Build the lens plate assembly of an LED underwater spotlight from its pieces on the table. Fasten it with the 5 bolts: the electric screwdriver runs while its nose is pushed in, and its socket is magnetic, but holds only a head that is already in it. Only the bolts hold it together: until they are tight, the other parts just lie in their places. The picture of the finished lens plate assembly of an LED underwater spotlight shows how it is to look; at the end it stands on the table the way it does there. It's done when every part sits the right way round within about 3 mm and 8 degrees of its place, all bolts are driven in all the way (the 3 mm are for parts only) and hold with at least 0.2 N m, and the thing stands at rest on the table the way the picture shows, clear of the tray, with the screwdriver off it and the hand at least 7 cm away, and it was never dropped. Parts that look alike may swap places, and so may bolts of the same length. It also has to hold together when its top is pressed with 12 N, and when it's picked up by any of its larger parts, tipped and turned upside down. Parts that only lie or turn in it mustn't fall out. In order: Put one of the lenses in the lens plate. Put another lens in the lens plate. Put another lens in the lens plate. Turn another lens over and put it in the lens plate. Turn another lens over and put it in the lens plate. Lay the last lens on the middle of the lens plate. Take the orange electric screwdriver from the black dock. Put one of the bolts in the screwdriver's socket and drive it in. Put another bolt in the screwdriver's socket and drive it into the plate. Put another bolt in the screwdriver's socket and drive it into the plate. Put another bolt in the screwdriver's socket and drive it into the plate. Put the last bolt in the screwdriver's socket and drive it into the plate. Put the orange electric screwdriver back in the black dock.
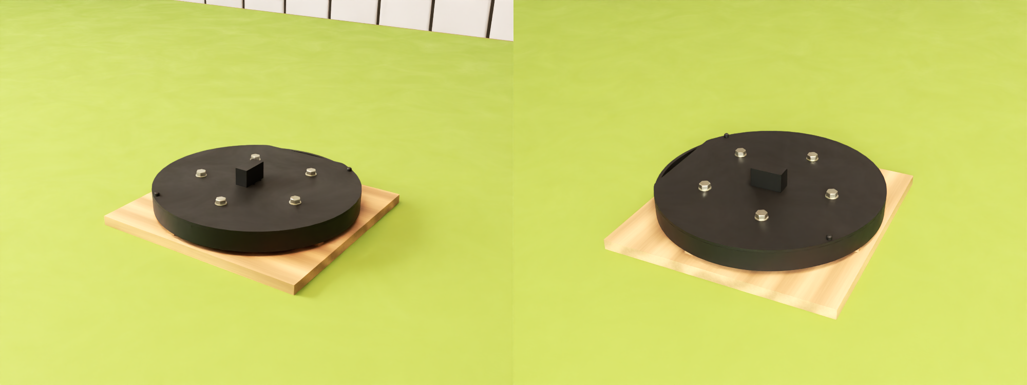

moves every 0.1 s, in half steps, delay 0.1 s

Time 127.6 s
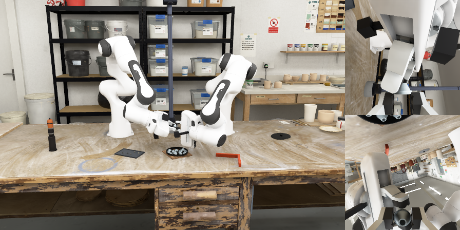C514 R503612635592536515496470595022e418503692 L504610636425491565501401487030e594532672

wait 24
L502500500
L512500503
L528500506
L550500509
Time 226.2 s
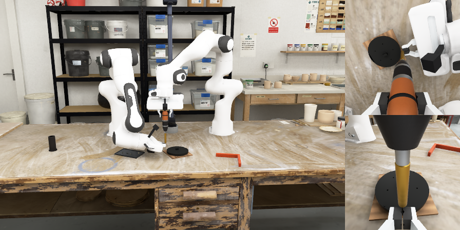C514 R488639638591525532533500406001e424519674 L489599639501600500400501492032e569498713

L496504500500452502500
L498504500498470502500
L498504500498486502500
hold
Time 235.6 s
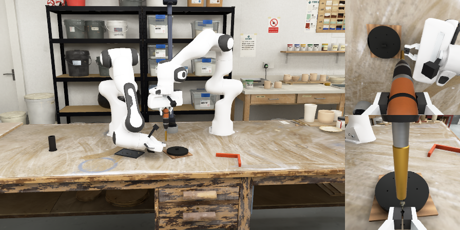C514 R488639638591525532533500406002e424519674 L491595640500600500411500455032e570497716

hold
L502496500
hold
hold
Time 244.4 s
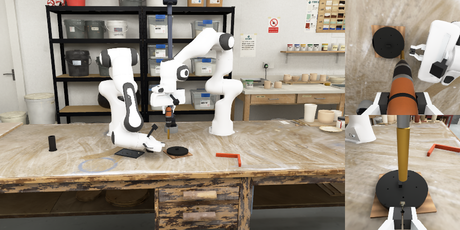C514 R486638637591525532533500406002e423519674 L494593641500600500410500455032e572496719

R454496499490488525500 L569492513
R453504507486482537500 L581492515
R455508515479478545500 L585490514
R453508515477476545500 L585490514
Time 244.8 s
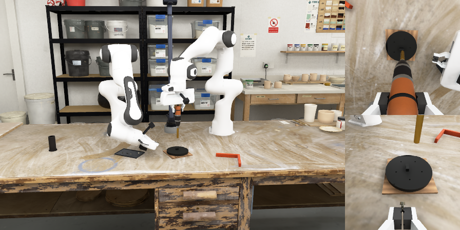C514 R477638638581545537541500409002e423513679 L509592643500600500410500456032e576492728

R451508513475472542500 L575492515
R449508513475470540500 L567494514
R449508513473468538500 L547494511
R449510513472468536500 L530494504
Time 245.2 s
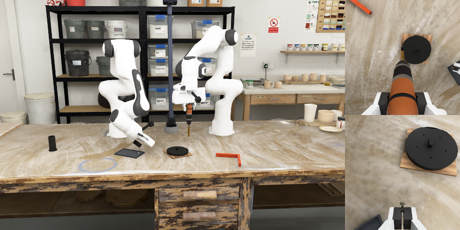C514 R466639640557572540558499419002e425506688 L524591646500600500410500455032e581490738

R449508513472466534500 L512494501
R449506513472464530500
R447506513470460526500
R445508514470458524500
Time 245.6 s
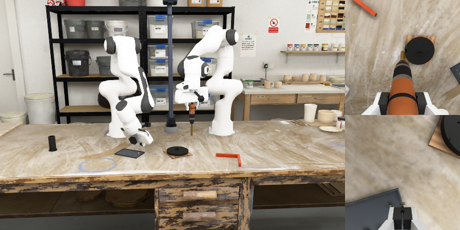C514 R456641643530589534576499436002e426502695 L527590646500600500411500455032e582490741

R447510513471458520500
R453510511475460514500
R463516508481470511500
R478522507488480507500
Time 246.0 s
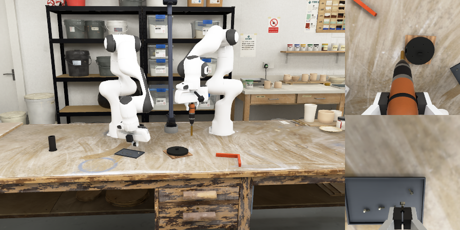C514 R445643645511597522592499460002e425499700 L527590646500600500411500455032e582490741

R490532505494490504500
R498538502
R500534502
R500524502e517514483
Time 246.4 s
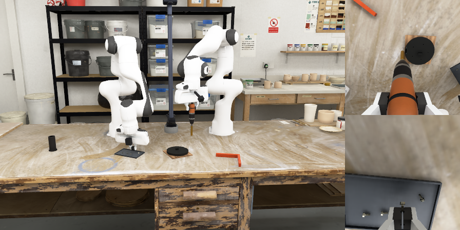C514 R443649646507598518594499466002e427502697 L527590646500600500410500455032e582490741

R500514500498498500500
R500510500
hold
hold
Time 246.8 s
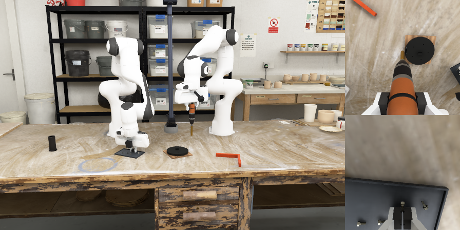C514 R443652646507598518594499467002e430504694 L527590646500600500411500455032e582490741

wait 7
R500502500
hold
R500504502
hold
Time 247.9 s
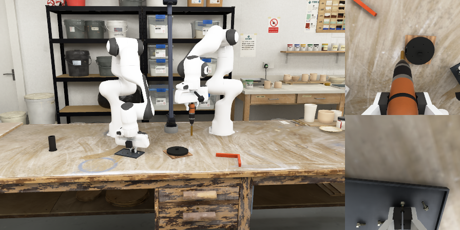C514 R443653646507598518594499467002e430504694 L527590646500600500411500455032e582490741

hold
hold
R500502500
hold
hold
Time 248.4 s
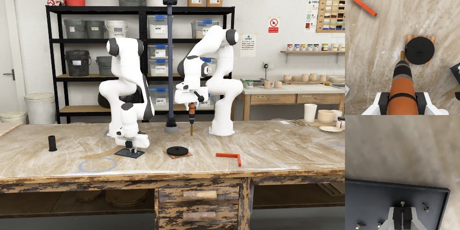C514 R443653646507598518594499467002e430504693 L527590646500600500411500455032e582490741

hold
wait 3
R500500500500500500515
R500500500500500500508
hold
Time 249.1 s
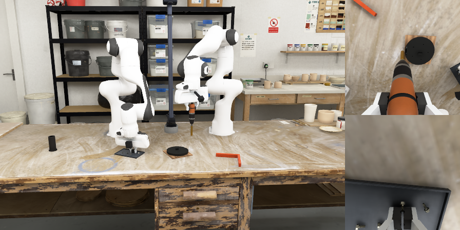C514 R443653646507598518594499467010e430504693 L527590646500600500411500455032e582490741

hold
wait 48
R500500500496500502500
R500498498490500503500
R498498496484500507500
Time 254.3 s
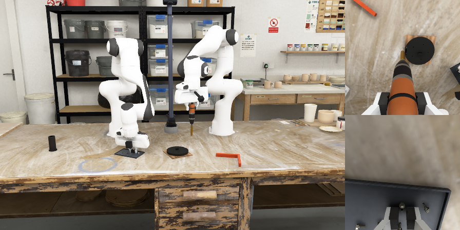C514 R443653646507598517594499467010e430504693 L527590646500600500411500455032e582490741

R496498494477502509500
R498500496480500507500
R500500498486500505500
R500500498492500503500
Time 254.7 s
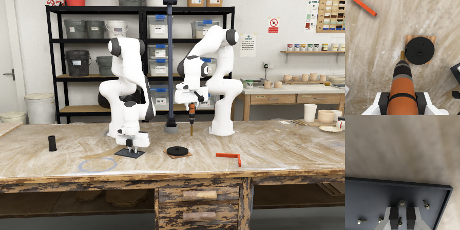C514 R443653645502600504594499466010e432504695 L527590646500600500411500455032e582490741

hold
hold
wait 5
R500502500
hold
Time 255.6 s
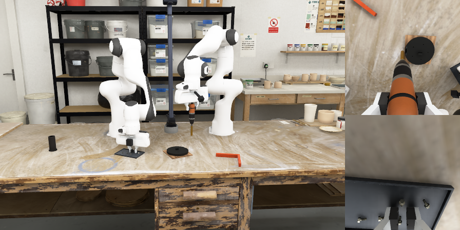C514 R443653645501600500594499466010e433504695 L527590646500600500411500455032e582490741

R500504500
R500504500
R500504500
hold
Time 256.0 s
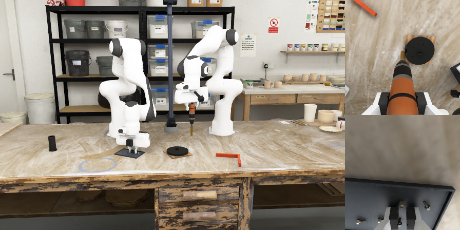C514 R443654645501600500594499466010e434505694 L527590646500600500411500455032e582490741

R500502500
hold
R500502500
hold
